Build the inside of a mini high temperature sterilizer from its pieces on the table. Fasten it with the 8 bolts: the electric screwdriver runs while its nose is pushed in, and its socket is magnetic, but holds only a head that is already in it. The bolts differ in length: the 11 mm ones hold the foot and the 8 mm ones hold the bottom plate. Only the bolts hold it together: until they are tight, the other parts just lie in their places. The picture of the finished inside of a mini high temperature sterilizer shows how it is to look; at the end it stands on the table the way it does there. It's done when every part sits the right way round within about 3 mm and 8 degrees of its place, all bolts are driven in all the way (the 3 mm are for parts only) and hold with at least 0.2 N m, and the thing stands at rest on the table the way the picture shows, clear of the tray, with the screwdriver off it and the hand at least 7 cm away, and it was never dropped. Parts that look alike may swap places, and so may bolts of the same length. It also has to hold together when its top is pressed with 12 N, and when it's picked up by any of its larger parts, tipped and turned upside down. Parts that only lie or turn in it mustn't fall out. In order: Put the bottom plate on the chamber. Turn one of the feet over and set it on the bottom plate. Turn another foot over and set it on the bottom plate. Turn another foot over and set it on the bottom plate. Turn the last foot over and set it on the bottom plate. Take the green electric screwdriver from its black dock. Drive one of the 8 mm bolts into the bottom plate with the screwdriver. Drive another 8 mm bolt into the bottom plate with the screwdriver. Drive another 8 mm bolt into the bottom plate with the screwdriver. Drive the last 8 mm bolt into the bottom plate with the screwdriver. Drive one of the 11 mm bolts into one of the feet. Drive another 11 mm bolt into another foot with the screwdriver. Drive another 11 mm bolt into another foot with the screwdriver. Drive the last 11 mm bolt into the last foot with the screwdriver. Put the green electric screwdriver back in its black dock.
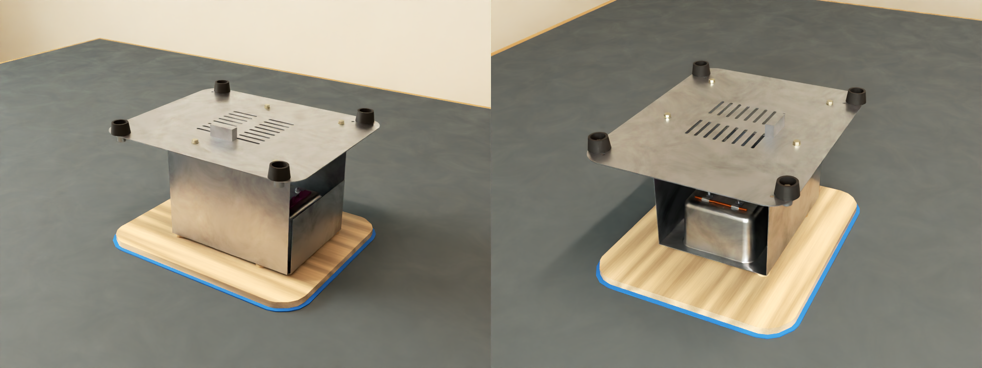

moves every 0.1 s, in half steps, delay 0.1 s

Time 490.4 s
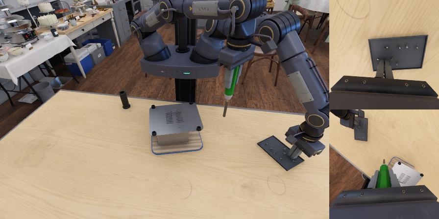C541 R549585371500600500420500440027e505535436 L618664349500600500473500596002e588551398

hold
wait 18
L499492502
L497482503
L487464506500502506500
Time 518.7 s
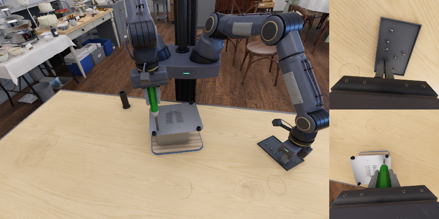C541 R482596367500600500401500489027e467511440 L608664344500600500587500549002e591551399

hold
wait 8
L499498502
L499488502
L490470507502496506500
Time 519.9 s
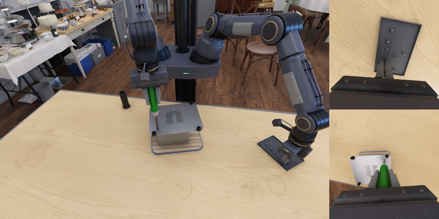C541 R482596367500600500401500489027e467511440 L608663344500600500587500549002e591551399

L474452511504492513500
L450448522509482526500
L423452536518472541500
L403456546523464554500
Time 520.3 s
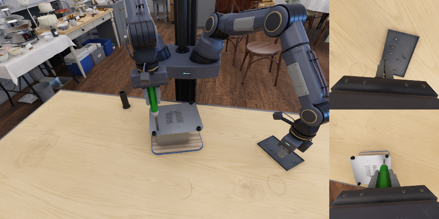C541 R482596367500600500401500489027e467511440 L598654348482598505580511559002e593544402

L395462550529464558500
L392460551533464559500
L390456551537466560500
L392454551541468559500
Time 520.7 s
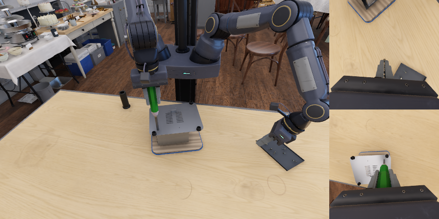C541 R482596367500600500401500489027e467511440 L577646358442580516554523581002e600545405

L396456552545472556500
L400456551548476555500
L402454550550478553500
L417460544544484546500
